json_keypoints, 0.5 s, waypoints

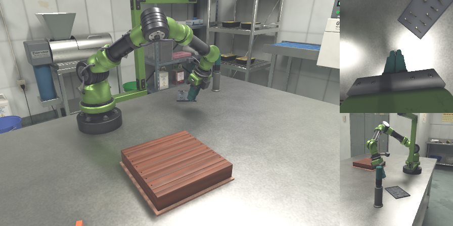R 116 381 55, -39 -5 -92, -12 99 0, 6. Camera 847 -312 432, -72 56 -41, 62 78 -2
{"arm": {"points": [163.3, 386.3, 164.8, 117.8, 367.7, 54.6, 114.6, 393.5, 54.6]}}

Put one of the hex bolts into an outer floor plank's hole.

{"arm": {"points": [234.3, 317.6, 184.7, 218.2, 313.6, 65.4, 225.5, 332.4, 65.5]}}
